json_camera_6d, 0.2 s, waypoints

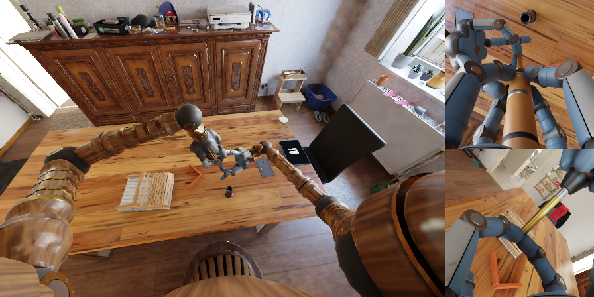R -15 102 825, -90 38 -22, -44 -71 55, 0, tips 0 -7 163, 131 0 168, -1 8 163, -131 0 169. L -40 42 727, 23 49 84, -27 86 -43, 23, tips 0 22 178, 21 0 178, 0 -21 178, -22 0 178. Base. Camera 990, 0 -61 -79
{"right": {"position": [-0.015, 0.102, 0.825], "rotation": [-0.057, -0.592, -0.804, -0.438, -0.709, 0.553], "gripper": 0.000, "thumb": [0.000, -0.007, 0.163], "index": [0.131, 0.000, 0.168], "middle": [-0.001, 0.008, 0.163], "ring": [-0.131, 0.000, 0.169]}, "left": {"position": [-0.040, 0.042, 0.727], "rotation": [0.936, 0.122, -0.331, -0.266, 0.861, -0.434], "gripper": 0.023, "thumb": [0.000, 0.022, 0.178], "index": [0.021, 0.000, 0.178], "middle": [0.000, -0.021, 0.178], "ring": [-0.022, 0.000, 0.178]}, "base": [0.000, 0.000, 0.000]}

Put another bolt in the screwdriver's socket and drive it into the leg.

{"right": {"position": [-0.015, 0.102, 0.822], "rotation": [-0.057, -0.591, -0.805, -0.435, -0.711, 0.553], "gripper": 0.000, "thumb": [0.000, -0.005, 0.161], "index": [0.131, 0.000, 0.168], "middle": [0.000, 0.005, 0.160], "ring": [-0.131, 0.000, 0.169]}, "left": {"position": [-0.039, 0.043, 0.724], "rotation": [0.935, 0.122, -0.333, -0.267, 0.861, -0.434], "gripper": 0.009, "thumb": [-0.001, 0.001, 0.165], "index": [-0.006, 0.000, 0.161], "middle": [0.000, 0.008, 0.160], "ring": [0.007, 0.000, 0.159]}, "base": [0.000, 0.000, 0.000]}
